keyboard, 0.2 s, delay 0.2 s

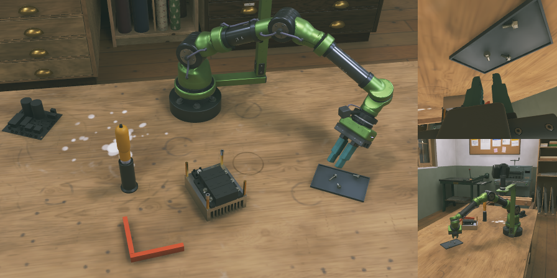R 352 1006 1053, -48 79 -37, 61 0 -79, 18. Camera 1070, 0 66 75, 100 0 0

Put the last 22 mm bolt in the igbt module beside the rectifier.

> a1 f8 w1 k1 j2
